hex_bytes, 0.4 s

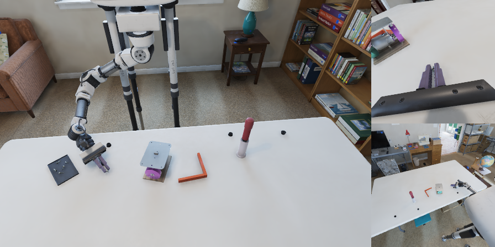R -377 828 577, 65 48 -59, -68 0 -74, 8. Base. Camera 851, -1 69 73, 100 1 0

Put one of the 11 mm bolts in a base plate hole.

9CA6DB7D29F26626BEFF6800800800
